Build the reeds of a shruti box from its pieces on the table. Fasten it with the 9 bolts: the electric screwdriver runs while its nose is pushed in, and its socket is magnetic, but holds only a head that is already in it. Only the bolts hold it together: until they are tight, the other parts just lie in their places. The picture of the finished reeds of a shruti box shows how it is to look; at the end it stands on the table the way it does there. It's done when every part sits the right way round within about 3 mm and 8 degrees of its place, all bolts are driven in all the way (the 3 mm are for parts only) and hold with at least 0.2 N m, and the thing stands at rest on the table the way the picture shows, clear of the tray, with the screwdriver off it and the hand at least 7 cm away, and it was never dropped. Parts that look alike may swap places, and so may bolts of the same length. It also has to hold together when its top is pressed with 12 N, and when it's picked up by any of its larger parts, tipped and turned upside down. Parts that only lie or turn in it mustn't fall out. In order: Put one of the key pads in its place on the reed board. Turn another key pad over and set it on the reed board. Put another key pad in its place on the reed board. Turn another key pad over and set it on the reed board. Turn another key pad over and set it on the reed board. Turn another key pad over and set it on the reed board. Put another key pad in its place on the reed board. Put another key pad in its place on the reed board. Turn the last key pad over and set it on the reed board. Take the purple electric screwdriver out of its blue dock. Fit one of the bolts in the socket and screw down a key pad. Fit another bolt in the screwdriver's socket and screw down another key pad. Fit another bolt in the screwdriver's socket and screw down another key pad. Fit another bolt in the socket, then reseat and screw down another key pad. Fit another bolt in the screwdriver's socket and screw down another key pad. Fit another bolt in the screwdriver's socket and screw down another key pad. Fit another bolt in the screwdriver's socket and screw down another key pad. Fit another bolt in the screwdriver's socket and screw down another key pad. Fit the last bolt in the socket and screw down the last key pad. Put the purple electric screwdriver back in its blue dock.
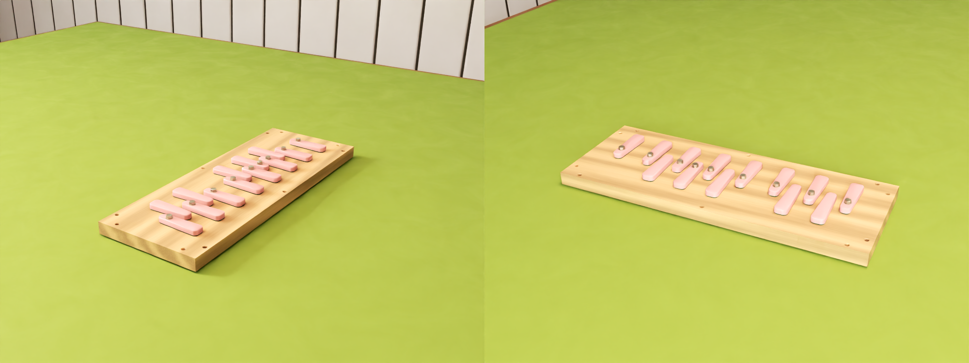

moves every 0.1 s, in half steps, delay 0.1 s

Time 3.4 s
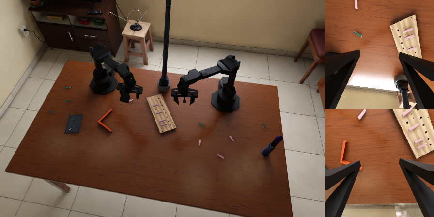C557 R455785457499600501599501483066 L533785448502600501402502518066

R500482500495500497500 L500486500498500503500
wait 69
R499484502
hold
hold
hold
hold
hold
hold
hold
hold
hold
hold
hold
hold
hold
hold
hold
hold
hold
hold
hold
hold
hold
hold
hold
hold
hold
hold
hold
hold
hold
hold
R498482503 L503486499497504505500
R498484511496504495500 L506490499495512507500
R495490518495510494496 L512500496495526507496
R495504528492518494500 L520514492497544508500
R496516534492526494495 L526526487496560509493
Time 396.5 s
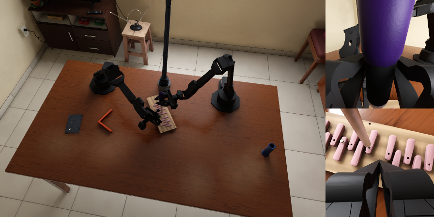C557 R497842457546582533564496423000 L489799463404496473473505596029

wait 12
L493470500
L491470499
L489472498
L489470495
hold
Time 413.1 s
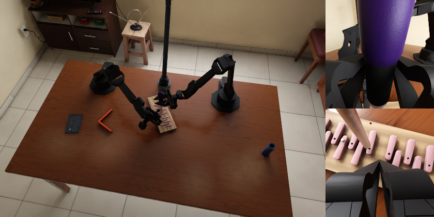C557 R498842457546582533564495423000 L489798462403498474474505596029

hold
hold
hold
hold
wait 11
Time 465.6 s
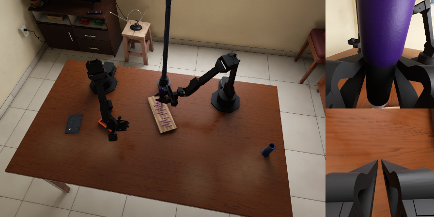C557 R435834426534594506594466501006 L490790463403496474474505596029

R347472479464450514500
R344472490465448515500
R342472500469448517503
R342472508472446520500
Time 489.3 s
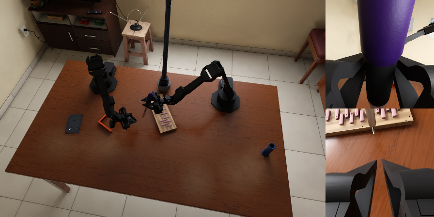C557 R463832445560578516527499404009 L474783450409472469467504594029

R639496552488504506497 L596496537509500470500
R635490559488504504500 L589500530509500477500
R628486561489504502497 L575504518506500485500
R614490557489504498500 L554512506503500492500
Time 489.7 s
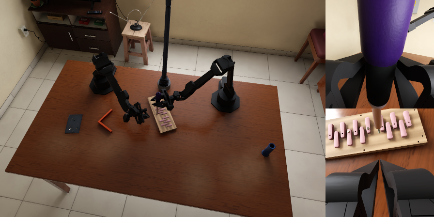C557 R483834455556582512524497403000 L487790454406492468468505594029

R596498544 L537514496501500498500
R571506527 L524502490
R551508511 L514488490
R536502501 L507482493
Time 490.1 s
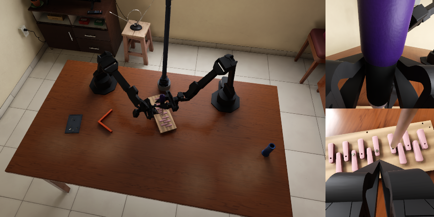C557 R495837462556582510524495403000 L492795454405496468468505595029

R527494497
hold
hold
hold
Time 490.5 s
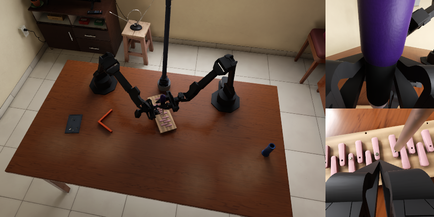C557 R496839462556582509523495403000 L492796454405496468468505595029

hold
hold
hold
hold
hold
hold
R515480496496500495500
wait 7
L502480494
R514484497 L505484493
R514492497 L507488493
R512500501 L509492494
R511506502 L508492496
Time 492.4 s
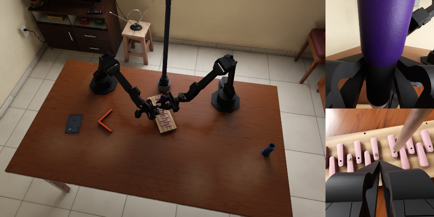C557 R497840462557582509523494403000 L493797454405496468468505595029

R507510507
R506510509 L503486495
hold
hold
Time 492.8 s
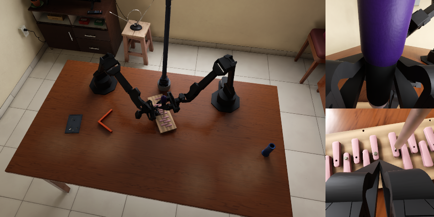C557 R497842462557581508523494403000 L493798454405496468468505595029

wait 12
L498478496
L495476497
L492472497
L489470498
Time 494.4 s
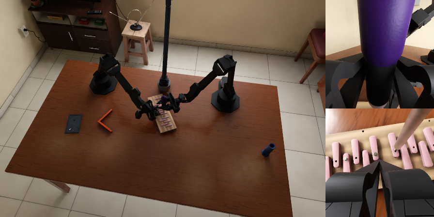C557 R497842462558581508522494403000 L493798453405496468468505595029

L488468499
L488466499
hold
hold
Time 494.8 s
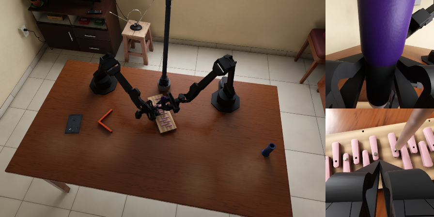C557 R497842462558581508522494403000 L493798453405497468467504594029

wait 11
L494474501
L497476501
L500480500
L503484499
L504488498
L504488498
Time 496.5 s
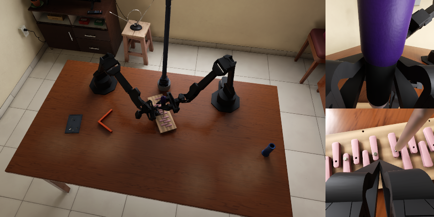C557 R497842462558581508522494403000 L493798453405496468468505595029

hold
hold
hold
hold
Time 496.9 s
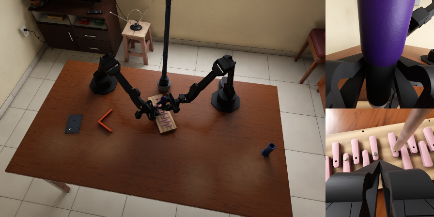C557 R497842462558581508522494403000 L493799454405496468468505595029

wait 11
L501482498
L500484500
L499484502
L498486503
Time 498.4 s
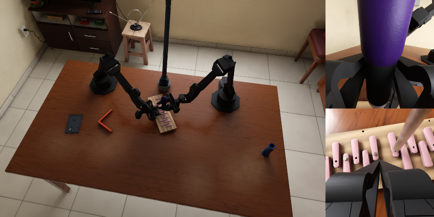C557 R497842462558581508522494403000 L493799453405496468468504595029

L498486503
L497488505
L497488505
hold
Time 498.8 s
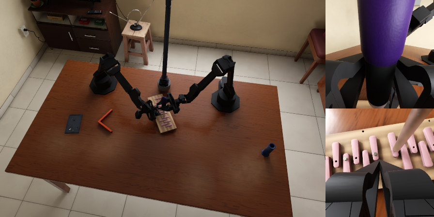C557 R497842462558581508522494403000 L493800453406496467467504594029

hold
hold
hold
hold
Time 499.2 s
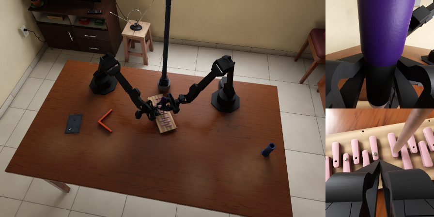C557 R497842462558581508522494403000 L493800453406495467467504594029

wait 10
R504498508 L499488504
L499494504499500502500
R504500508 L499502504500500500500
R503502507 L499514504501500496500
R502504508 L499522504
R502506508499496502500 L501526506502502494500
L502524504502502494500
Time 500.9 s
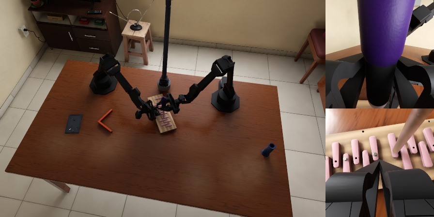C557 R497842462558581508523493403000 L493801453406495467467504594029

hold
L502522501
hold
hold
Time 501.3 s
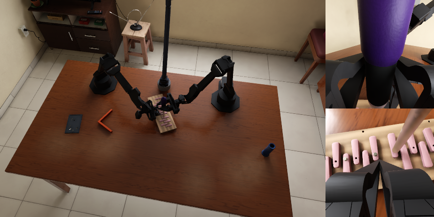C557 R497842462558581508523493403000 L493802454405495468468505595029

hold
L503522502
hold
hold
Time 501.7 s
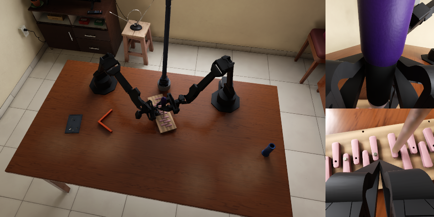C557 R497842462558581508523493403000 L493802454405495468468505595029

hold
L503522502
hold
hold
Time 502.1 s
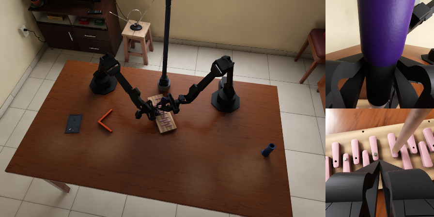C557 R497842462558581508523493403000 L493802454405495468468505595029

L503522502
hold
hold
hold
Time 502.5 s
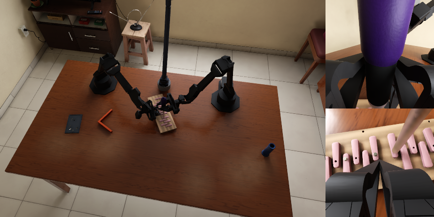C557 R497842462558581508523493403000 L493802454405496468468505595029

hold
L503522502
hold
hold
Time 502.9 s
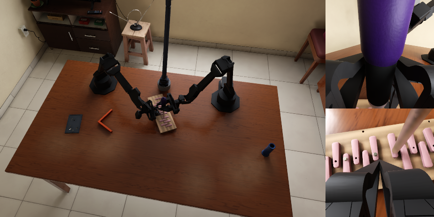C557 R497842462558581508523493403000 L493802454405496468468505595029

hold
hold
L503522502
hold
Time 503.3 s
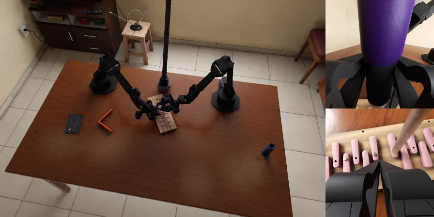C557 R497842462558581508523493403000 L493802454405496468468505595029

hold
L503522502
hold
hold
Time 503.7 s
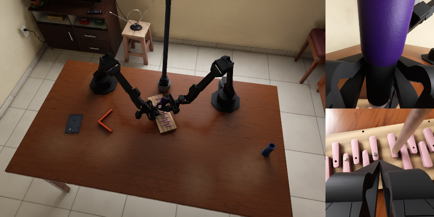C557 R497842462558581508523493403000 L493802454405496468468505595029

hold
hold
hold
L503522502
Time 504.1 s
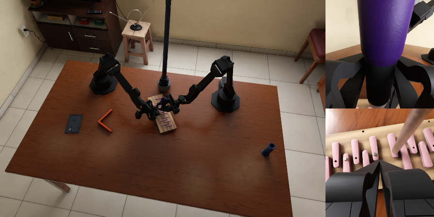C557 R497842462558581508523493403000 L493802454405496468468505595029

hold
hold
hold
L503522502
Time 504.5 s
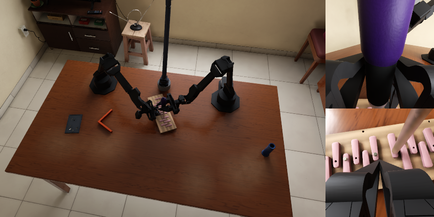C557 R497842462558581508523493403000 L493803454405496468468505595029

hold
L503522502
hold
hold
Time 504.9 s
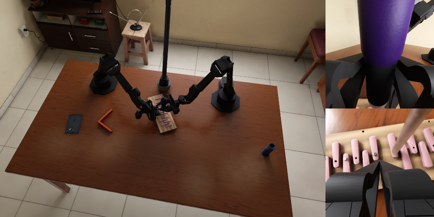C557 R497842462558581508523493403000 L493803454405496468468505595029

hold
hold
hold
hold
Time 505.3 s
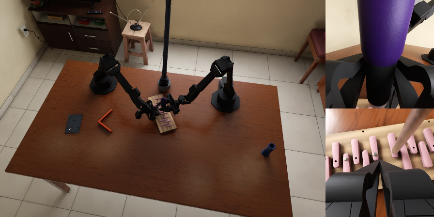C557 R497842462558581508523493403000 L493803454405495468468504595029

hold
L502512504501500496500
L499474504499500504500
L497438505496500512500
L497422505
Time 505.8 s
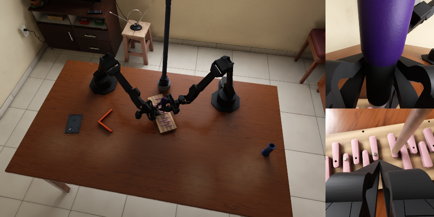C557 R497842462558581508523493403000 L493802453406495467467504594029

L495412507494502513500
L495394507
L495386507
L495396504
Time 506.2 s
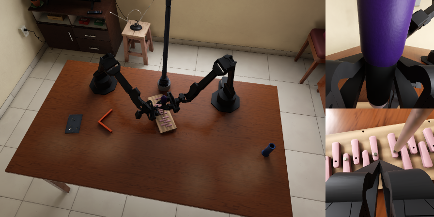C557 R497842462558581508523493403000 L493796454406495468467505594029

L498406503495500511500
L498418503
L498426503
hold
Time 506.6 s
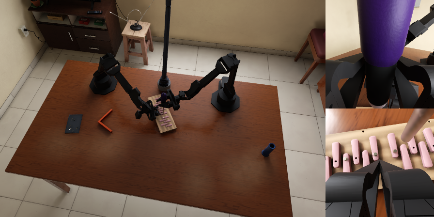C557 R497842462558581508523493403000 L493790454406496467467505594029

hold
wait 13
R499488502498500499500
R495458494497502498500
R486426481493502495500
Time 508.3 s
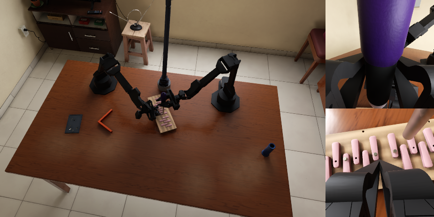C557 R497842462558581508523493403000 L493790454406496467467505594029

R475396466487500494500
R452396443479496495500
R421426424471490500514
R396454411468484505506
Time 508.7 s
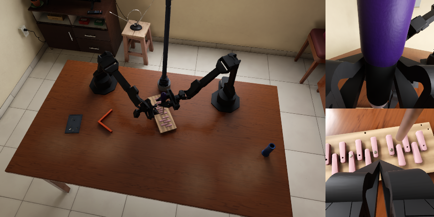C557 R492834459557582506525490404000 L493790454406496467467505594029

R379472407465484508500
R370476410466484511500
R368474417468484512505
R368472424469482513500
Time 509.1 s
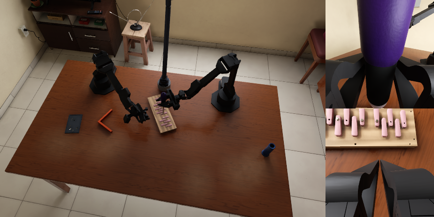C557 R473834446552586498536477410002 L493790454406496467467505594029

R365472429471482514500
R359470437471480514500
R354470444473480515500
R353470452473480518500
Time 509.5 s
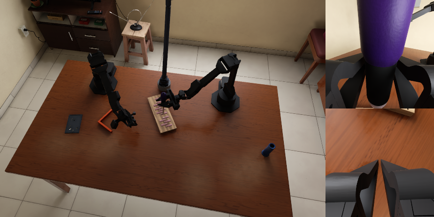C557 R452834435544589492548469418004 L493790454406496467467505594029

R353470460475480519504
R355472468476480520500
R353472477479480520500
R353474484481480521500
